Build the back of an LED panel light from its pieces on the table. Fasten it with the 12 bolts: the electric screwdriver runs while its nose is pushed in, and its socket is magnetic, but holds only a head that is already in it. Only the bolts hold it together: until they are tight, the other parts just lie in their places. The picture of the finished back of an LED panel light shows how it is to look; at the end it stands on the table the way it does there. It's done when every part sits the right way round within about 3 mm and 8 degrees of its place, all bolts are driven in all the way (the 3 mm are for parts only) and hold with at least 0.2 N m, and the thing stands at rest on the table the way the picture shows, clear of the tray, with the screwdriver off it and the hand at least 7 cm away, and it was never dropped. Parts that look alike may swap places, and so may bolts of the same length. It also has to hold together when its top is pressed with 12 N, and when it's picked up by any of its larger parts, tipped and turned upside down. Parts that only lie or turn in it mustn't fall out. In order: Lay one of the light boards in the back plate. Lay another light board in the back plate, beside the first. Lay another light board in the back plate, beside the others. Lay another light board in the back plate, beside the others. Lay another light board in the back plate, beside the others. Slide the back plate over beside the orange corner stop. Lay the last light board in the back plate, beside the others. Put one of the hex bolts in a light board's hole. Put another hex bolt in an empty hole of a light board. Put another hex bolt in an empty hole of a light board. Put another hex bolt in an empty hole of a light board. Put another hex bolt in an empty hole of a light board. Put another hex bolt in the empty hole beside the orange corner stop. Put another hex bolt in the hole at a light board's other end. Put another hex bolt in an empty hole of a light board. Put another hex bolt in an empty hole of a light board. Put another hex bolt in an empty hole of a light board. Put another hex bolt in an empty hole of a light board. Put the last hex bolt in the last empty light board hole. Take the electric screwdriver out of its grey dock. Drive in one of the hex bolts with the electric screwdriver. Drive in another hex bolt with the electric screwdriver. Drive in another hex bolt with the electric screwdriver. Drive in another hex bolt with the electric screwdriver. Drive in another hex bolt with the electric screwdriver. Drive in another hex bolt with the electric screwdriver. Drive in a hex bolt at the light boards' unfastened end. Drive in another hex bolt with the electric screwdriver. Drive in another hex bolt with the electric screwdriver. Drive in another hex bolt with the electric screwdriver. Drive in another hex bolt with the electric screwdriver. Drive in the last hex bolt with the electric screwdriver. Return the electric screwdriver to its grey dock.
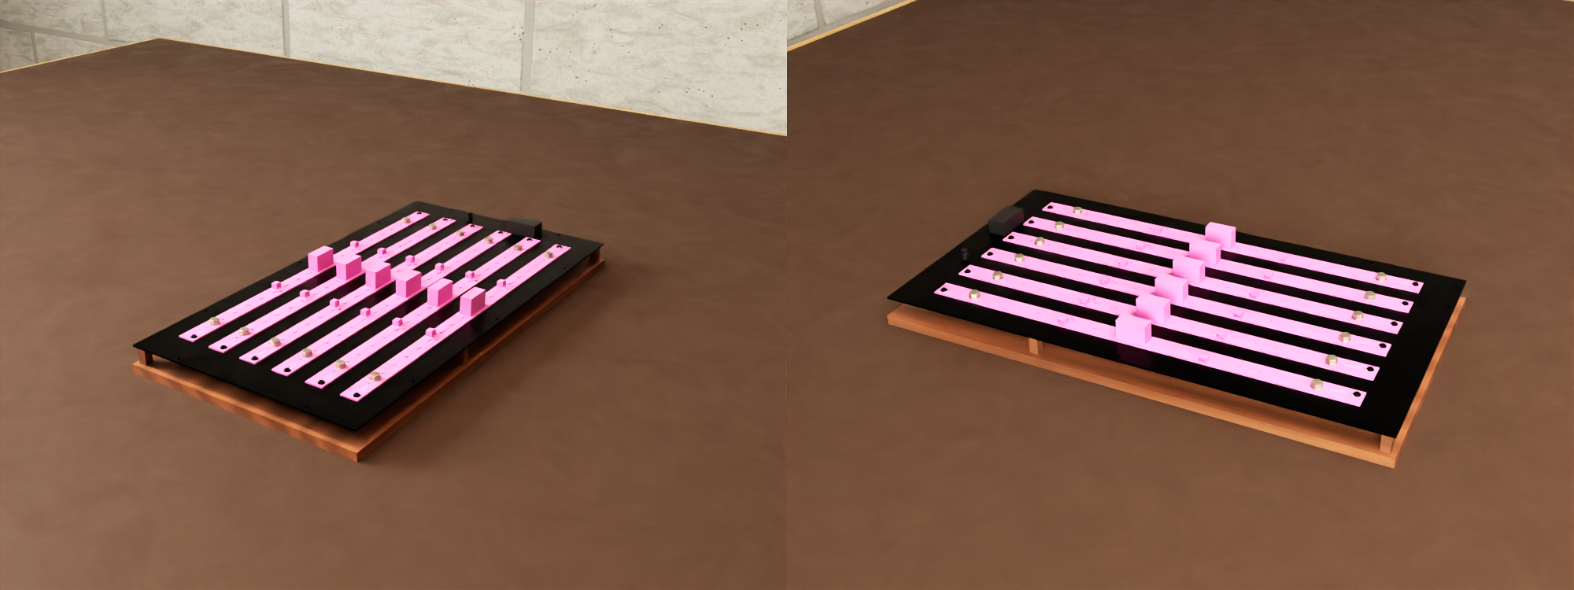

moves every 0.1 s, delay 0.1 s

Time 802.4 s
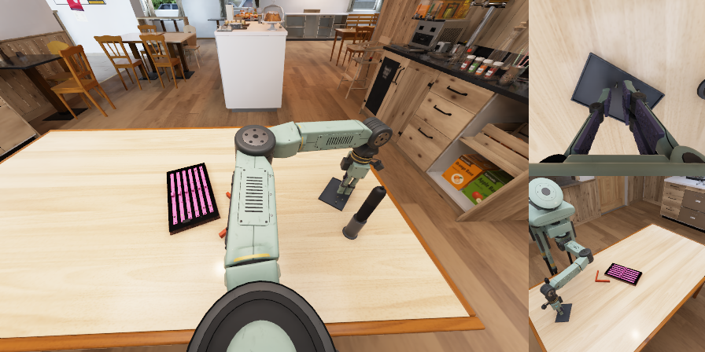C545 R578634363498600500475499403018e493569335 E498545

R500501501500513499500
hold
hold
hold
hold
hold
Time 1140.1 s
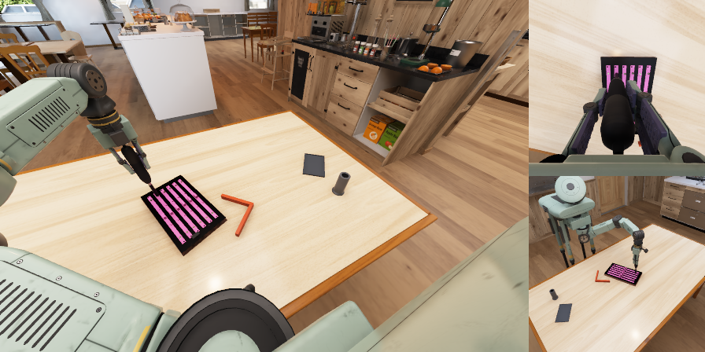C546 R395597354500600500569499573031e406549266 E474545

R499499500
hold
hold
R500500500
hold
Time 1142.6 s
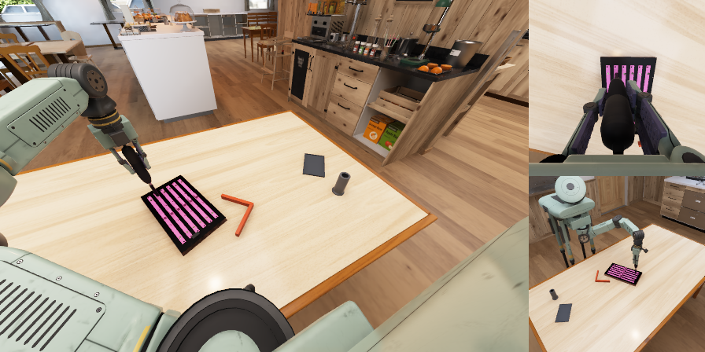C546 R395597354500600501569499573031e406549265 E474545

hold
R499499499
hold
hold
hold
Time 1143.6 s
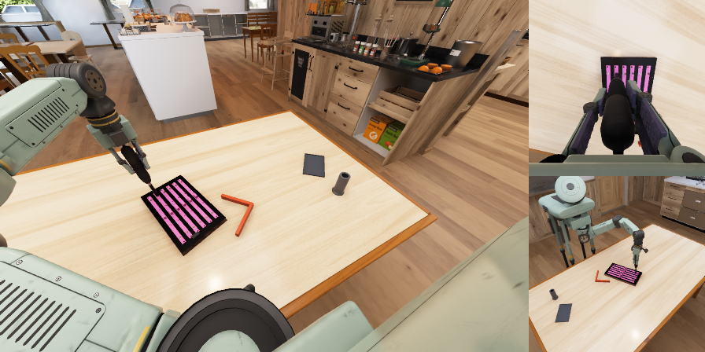C546 R395597354501600501569499573031e406549265 E474545

hold
R500500500
hold
hold
hold
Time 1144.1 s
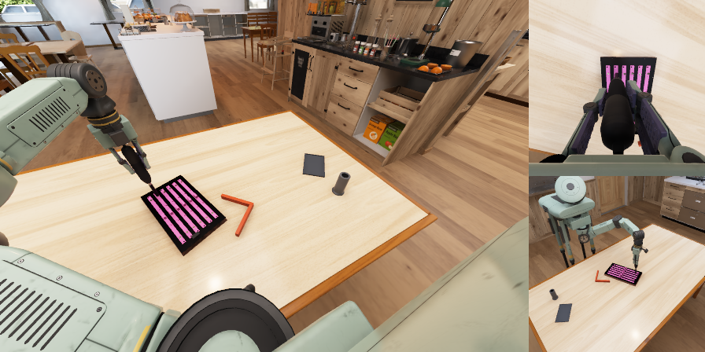C546 R395597354501600500569499573031e406549266 E474545

hold
hold
hold
hold
R500500500
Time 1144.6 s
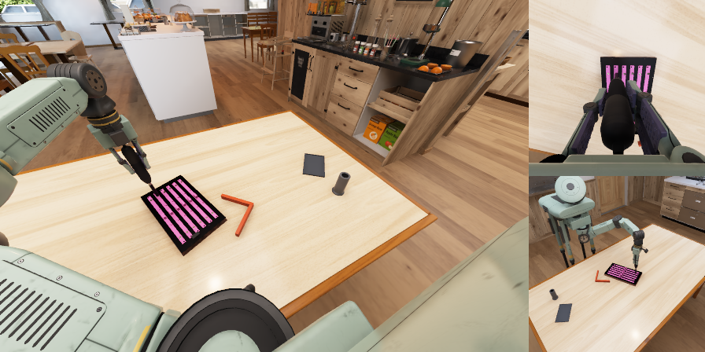C546 R395597354501600500569499573031e406549266 E474545

R501501500
hold
R500501501
R499501501
R499501500
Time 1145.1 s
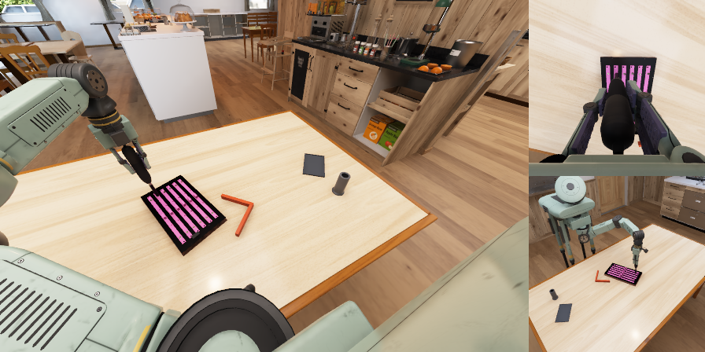C546 R395597354500600500569500573031e406549266 E474545

R499501499
R499501498
hold
hold
R500501499
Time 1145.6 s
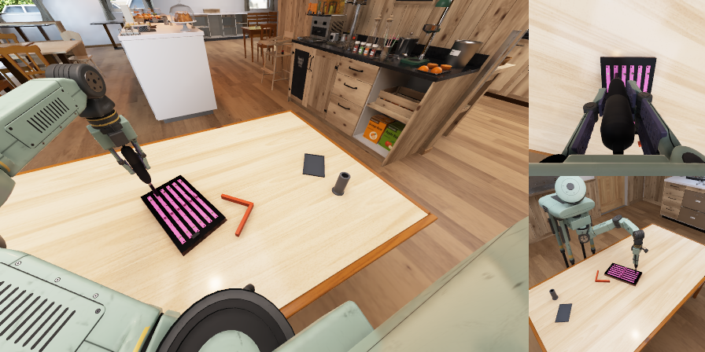C546 R395597354501600501569499573031e406549265 E474545

hold
R501501500
R500501501
hold
hold
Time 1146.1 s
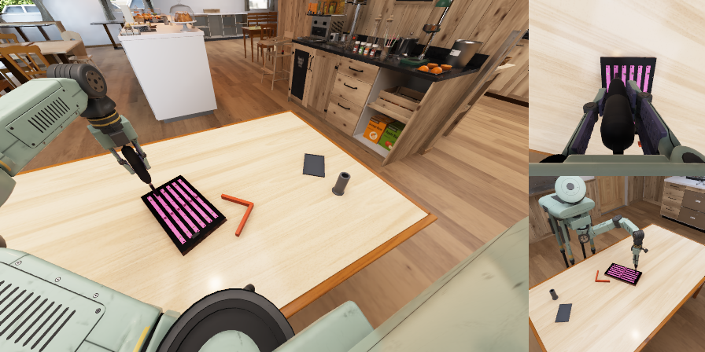C546 R395597354501600501569499573031e406549265 E474545

R499501500
hold
hold
hold
hold
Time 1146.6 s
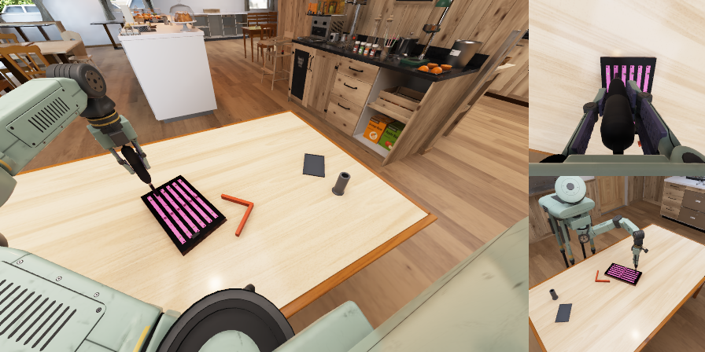C546 R395597354501600501569499573031e406549265 E474545

hold
hold
hold
hold
hold
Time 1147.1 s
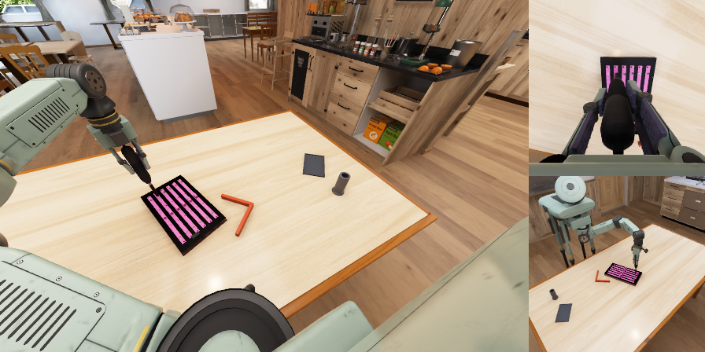C546 R395597354501600501569499573031e406549265 E474545

hold
hold
R499502500
R499503500
R500505500
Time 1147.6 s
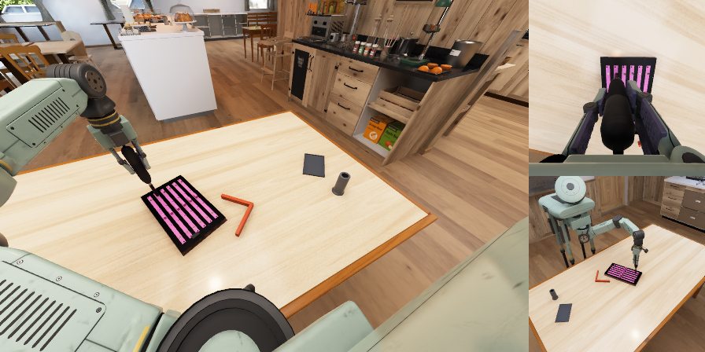C546 R394598354501600501569499573031e406549265 E474545

R500506500
hold
hold
hold
hold
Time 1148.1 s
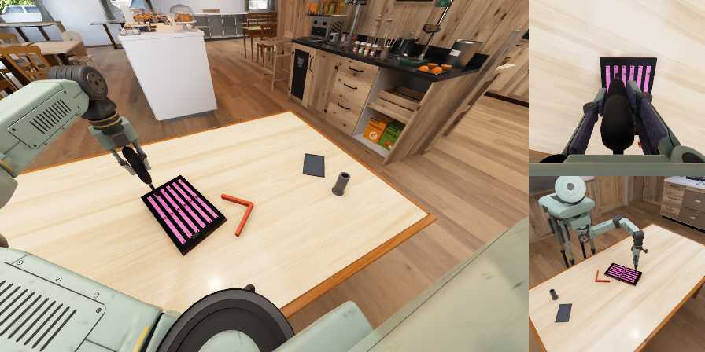C546 R395598354501600501569499573031e406550265 E474545

hold
hold
hold
hold
hold
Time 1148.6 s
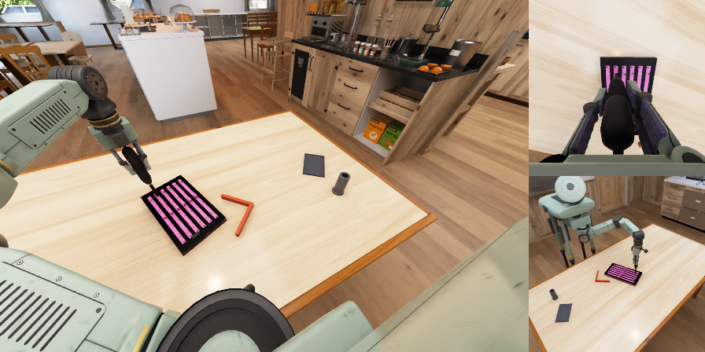C546 R395598354501600501569499573031e406550265 E474545

hold
hold
hold
hold
hold
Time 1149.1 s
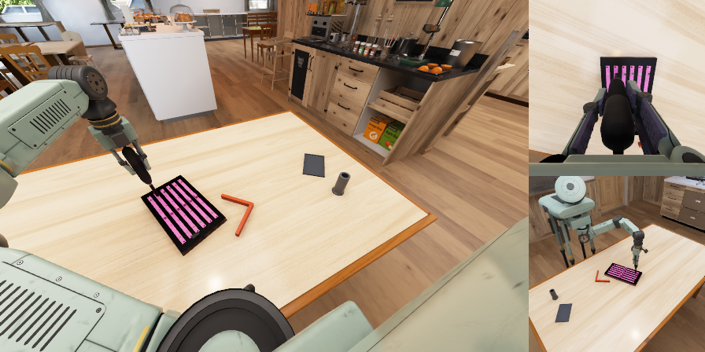C546 R395598354501600501569499573031e406550265 E474545

hold
hold
hold
hold
hold
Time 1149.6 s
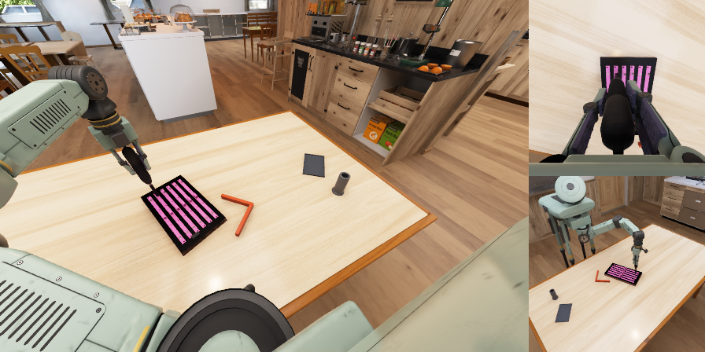C546 R395598354501600501569499573031e406550265 E474545

hold
hold
hold
hold
hold
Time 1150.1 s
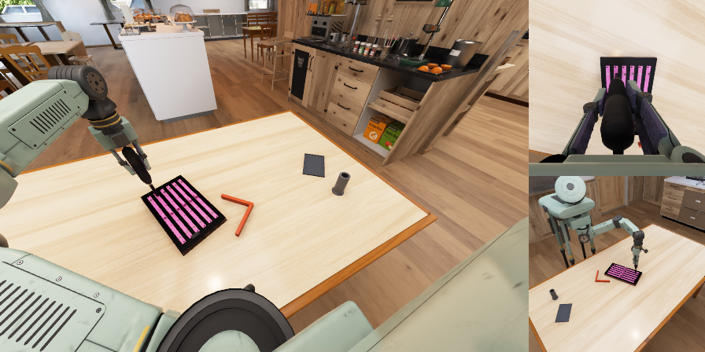C546 R395598354501600501569499573031e406550265 E474545

R499502500
R499500500
R500498499
R502496498
R505495496
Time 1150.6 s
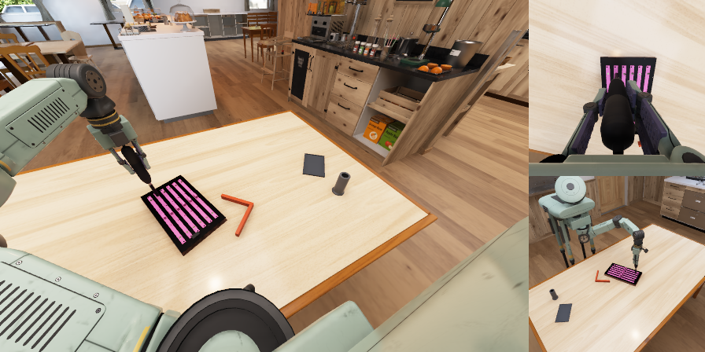C546 R395597354500600501568499573031e406549265 E474545

R508495495
R507496496
R504498498
hold
hold
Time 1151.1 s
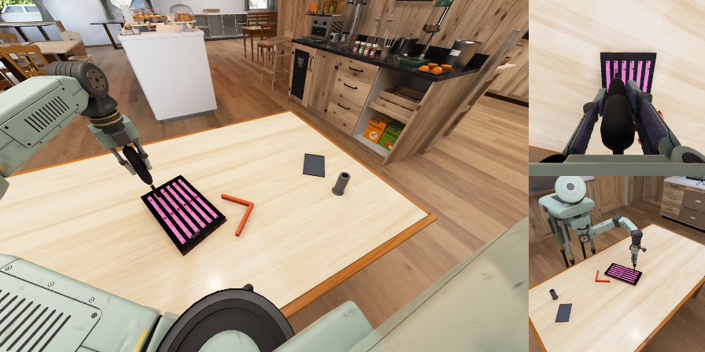C546 R397596352500600500569500573031e406548263 E474545

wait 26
R499499500
R498499501
R497499502
R497500503
R497500502
R496499501
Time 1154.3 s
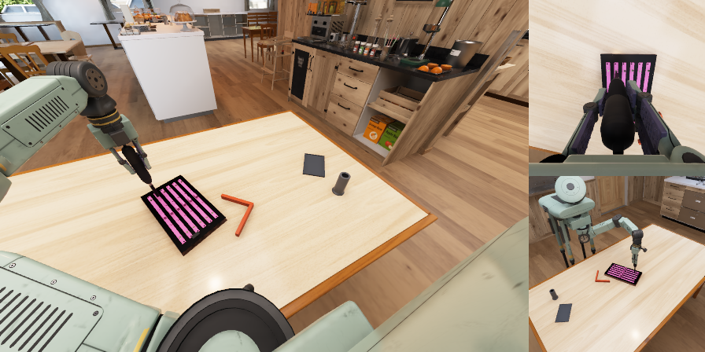C546 R396596353500600500568500573031e406548264 E474545

R497499501
hold
hold
hold
hold
hold
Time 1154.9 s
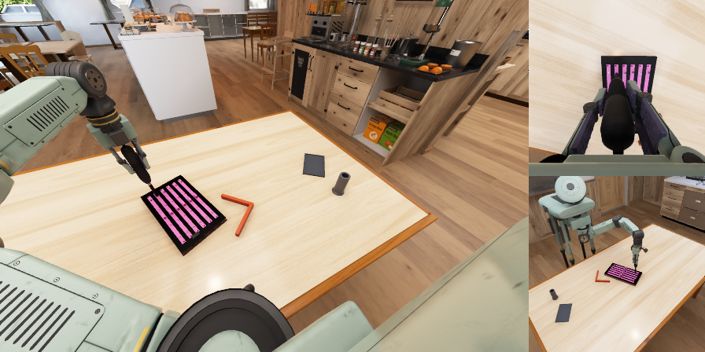C546 R395597353500600500569500573031e406549265 E474545

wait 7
R500500500
hold
R500500500
R501500500
hold
R500500499
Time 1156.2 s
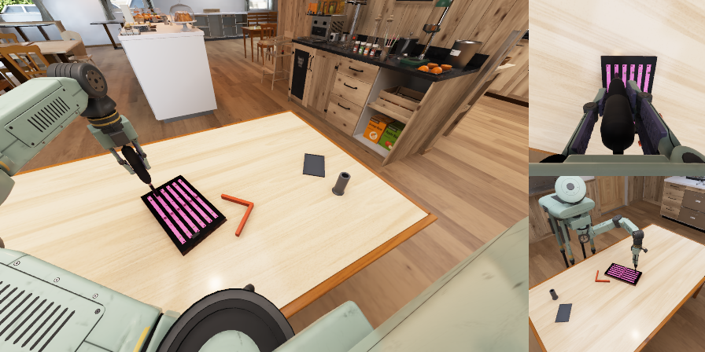C546 R395597353500600501569500573031e406549265 E474545

hold
hold
hold
hold
hold
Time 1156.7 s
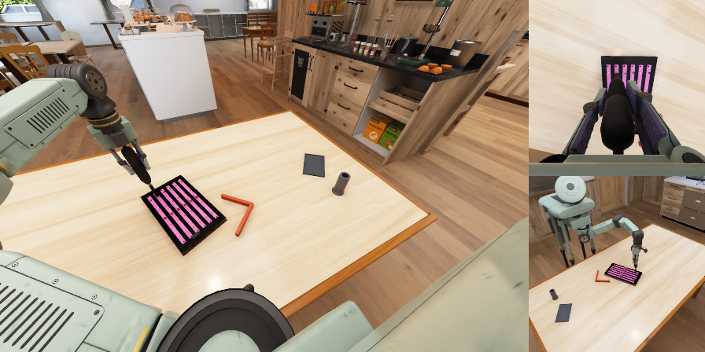C546 R395597353500600501569500573031e406549264 E474545

hold
hold
hold
R500499500
hold
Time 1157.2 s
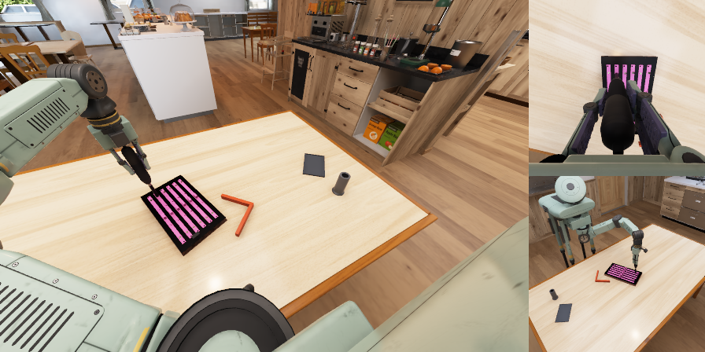C546 R395597353500600501569500573031e406549264 E474545

hold
R500499500
R499499500
R499499501
R499499501
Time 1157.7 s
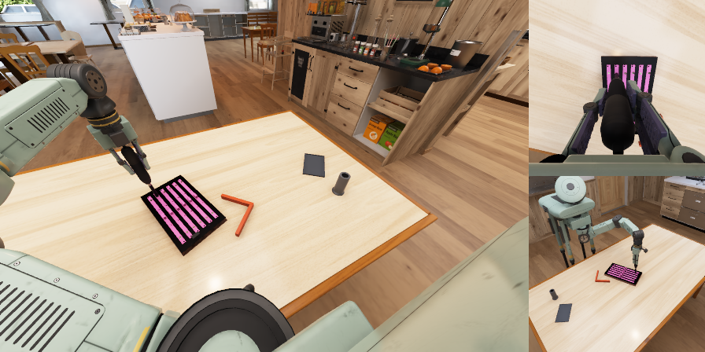C546 R395597353500600500569500573031e406549265 E474545

R499499501
R499500501
R500500501
hold
R500498500
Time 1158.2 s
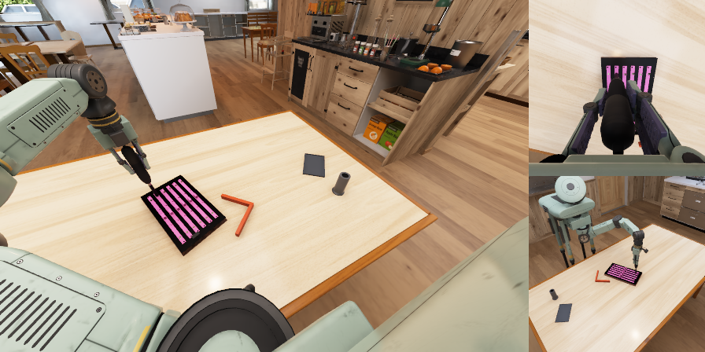C546 R395598354500600500569500573031e406549265 E474545

hold
R500498500
hold
R501499499
hold
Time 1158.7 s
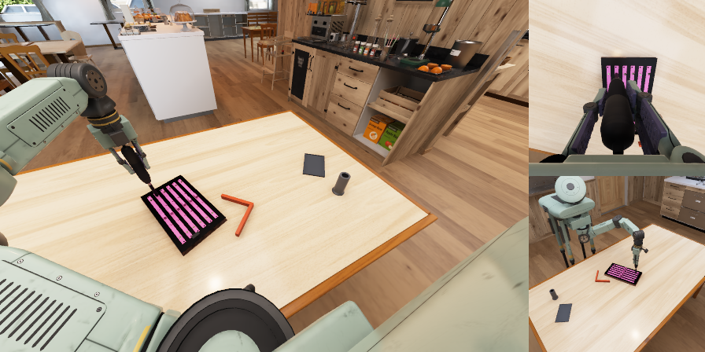C546 R395597354500600500569500573031e406549265 E474545

hold
R500499500
hold
hold
hold
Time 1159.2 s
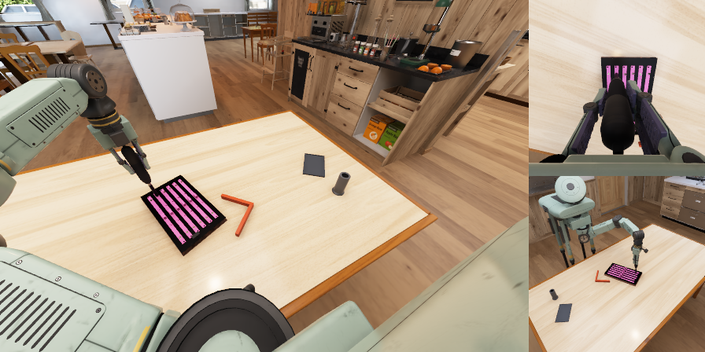C546 R395597354500600500569500573031e406549265 E474545

hold
hold
hold
hold
hold
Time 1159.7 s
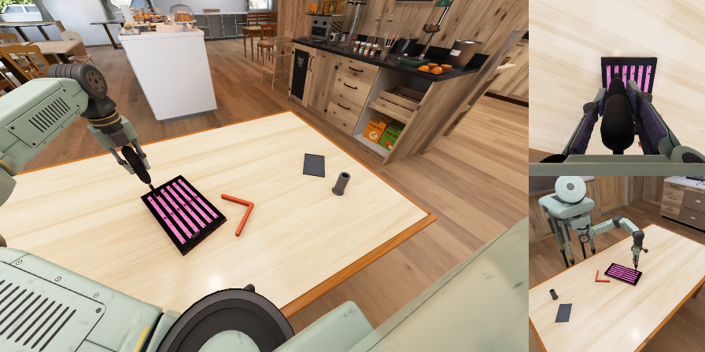C546 R395597354500600500569500573031e406549265 E474545

hold
hold
R500500500
hold
R500501500
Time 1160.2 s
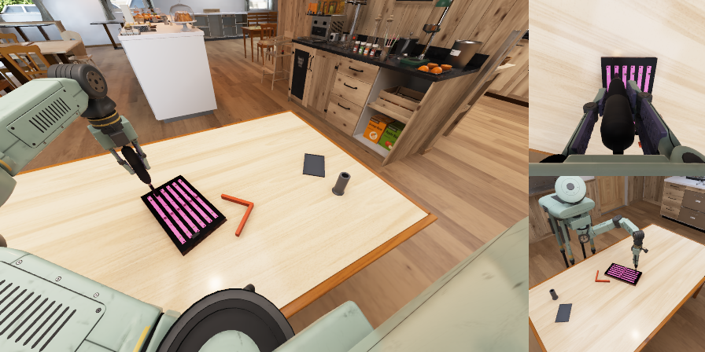C546 R395598354500600500569500573031e406549265 E474545

R500502499
R500504499
R500505500
R500506500
hold
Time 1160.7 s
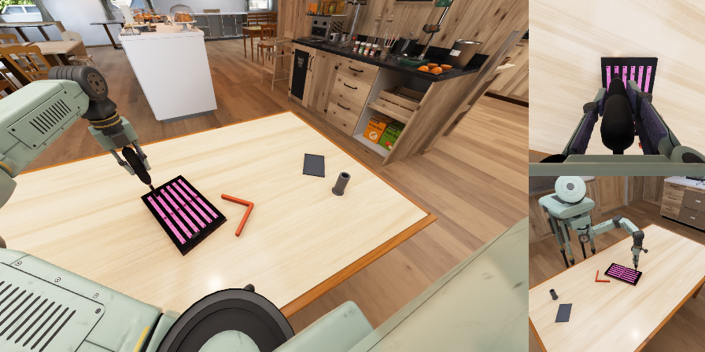C546 R394598354500600501569500573031e406549265 E474545

R500504500
hold
R500504500
hold
R500505500
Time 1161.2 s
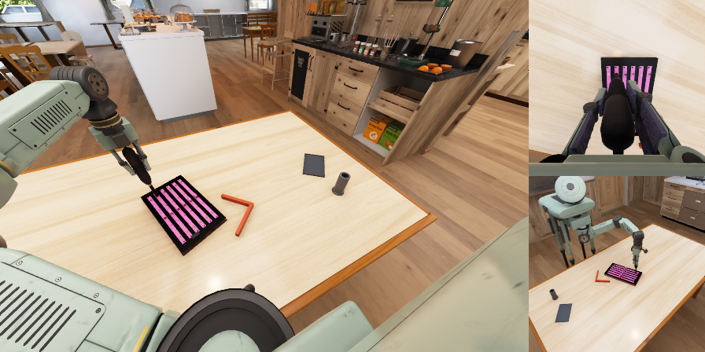C546 R395599354500600501569500573031e406549265 E474545

hold
R500505500
hold
R500505500
hold
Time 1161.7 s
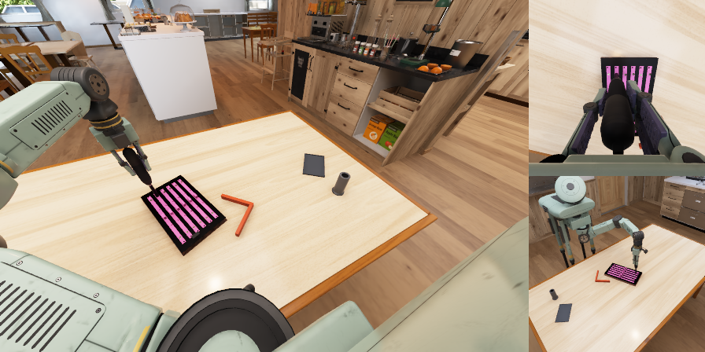C546 R395599354500600501568500573031e406550265 E474545

R500505500
R499505500
hold
R500505500
R500506500
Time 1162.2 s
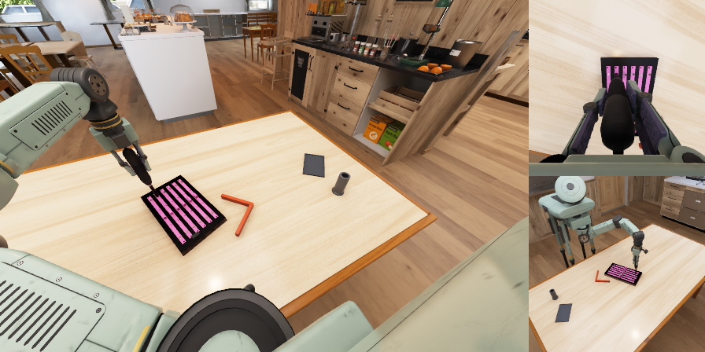C546 R394599354500600501568500573031e406550265 E474545

hold
hold
hold
hold
hold
